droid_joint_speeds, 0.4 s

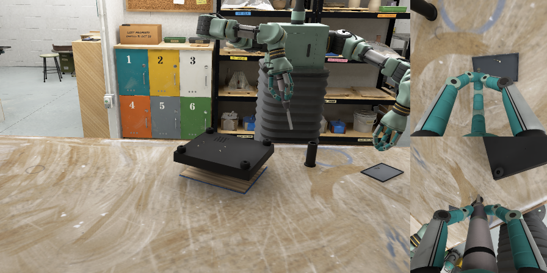R joints 107 40 -101 114 -113 81 39, 506 -121 291, 26 22 -94, -93 -19 -30, 23, tips 0 -19 146, 17 10 146, -19 10 146. L joints 70 37 -71 68 -126 108 142, 574 250 118, -11 -24 -96, -85 52 -4, 0, tips 0 4 145, 4 -2 145, -5 -4 147. Torso joints 386. Base. Camera 1805 -383 641, -93 -3 -38, -4 100 1

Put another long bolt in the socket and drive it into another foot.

[-0.11, -0.46, 0.13, 0.11, -0.43, -0.11, 0.77, 0.83, 0.000, 0.000, 0.000, 0.000, 0.000, 0.000, 0.000, 0.003, 0.000, 0.09, -0.17, -0.03, -0.36, 0.13, 0.30, 0.10, 0.66, 0.000, 0.000, 0.000, 0.000, 0.000, 0.000, 0.000, 0.000, 0.000, 0.008, 0.000, 0.000, 0.000]
